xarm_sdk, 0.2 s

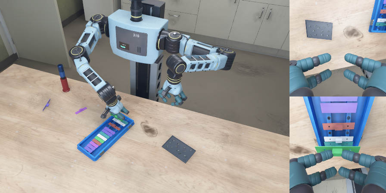R 417 81 81, -34 7 -94, -20 -98 0, 13, tips 19 -15 109, 19 14 108, -19 9 106, -19 -10 106. L 363 341 231, 0 0 -100, -18 -98 0, 23, tips 19 20 109, 19 -20 109, -19 -20 109, -19 20 109. Base. Camera 1151 543 987, -68 -29 -67, -42 91 3
right.set_servo_cartesian([416.6, 81.4, 80.8, -180.0, 20.6, -11.5])
right.set_gripper_position(96)
right.move_thumb(18.6, -14.9, 108.7)
right.move_index(18.6, 13.9, 107.7)
right.move_middle(-18.6, 8.9, 105.5)
right.move_ring(-18.6, -9.7, 105.6)
left.set_servo_cartesian([362.7, 340.5, 230.8, 179.9, 0.0, -10.4])
left.set_gripper_position(175)
left.move_thumb(18.5, 19.5, 109.3)
left.move_index(18.6, -19.7, 109.0)
left.move_middle(-18.6, -20.0, 108.7)
left.move_ring(-18.6, 19.7, 109.1)
base.move(0.0, 0.0, 0.0)

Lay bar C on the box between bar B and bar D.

right.set_servo_cartesian([416.7, 80.4, 43.1, -179.7, 20.2, -11.5])
right.set_gripper_position(0)
right.move_thumb(18.6, -11.7, 106.5)
right.move_index(18.6, 8.4, 104.9)
right.move_middle(-18.6, 8.8, 105.6)
left.set_servo_cartesian([362.8, 340.7, 230.7, 179.9, 0.0, -10.4])
left.move_index(18.6, -19.3, 109.1)
left.move_middle(-18.6, -20.2, 108.8)
left.move_ring(-18.6, 19.5, 108.5)
base.move(0.0, 0.1, 0.0)
